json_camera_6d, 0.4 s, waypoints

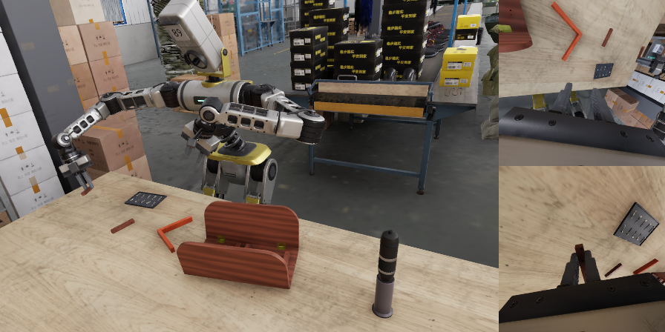R -659 85 1380, 39 89 23, 90 -43 11, 12. L -187 -21 1107, -37 68 63, -78 -60 19, 36. Base. Camera 1462, -10 -90 -43
{"right": {"position": [-0.659, 0.085, 1.380], "rotation": [-0.198, -0.163, 0.967, 0.897, -0.427, 0.112], "gripper": 0.012}, "left": {"position": [-0.187, -0.021, 1.107], "rotation": [-0.503, 0.423, -0.754, -0.781, -0.597, 0.185], "gripper": 0.036}, "base": [0.000, 0.000, 0.000]}

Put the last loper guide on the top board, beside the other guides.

{"right": {"position": [-0.554, 0.054, 1.327], "rotation": [0.136, -0.095, 0.986, 0.748, -0.642, -0.165], "gripper": 0.000}, "left": {"position": [-0.227, -0.012, 1.127], "rotation": [-0.506, 0.418, -0.755, -0.577, -0.814, -0.064], "gripper": 0.036}, "base": [0.000, 0.000, 0.000]}
